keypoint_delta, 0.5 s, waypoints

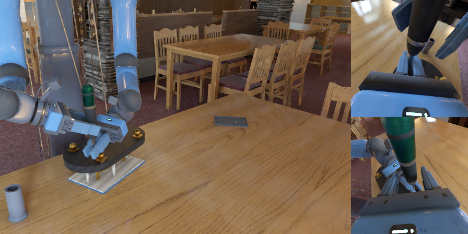R -217 356 791, 80 41 44, 46 5 -88, 60. L -221 437 782, -39 40 -83, -91 -4 40, 14. Base. Camera 573, 1 38 92, 100 -3 0

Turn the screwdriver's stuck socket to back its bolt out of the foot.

R500500500 L499501498486499505514500493 B500500500
